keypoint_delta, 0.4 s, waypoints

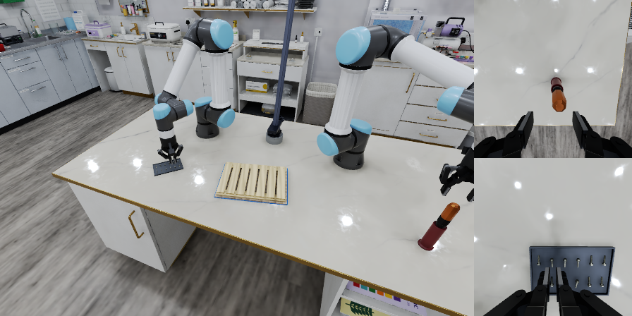R -350 755 1001, 0 100 0, -93 0 -36, 9. L 655 541 525, -1 100 0, 92 1 -39, 58. Camera 805, -2 60 80, 100 3 0

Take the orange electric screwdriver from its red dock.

R500500500504500501496500498 L511515493501500500501501501
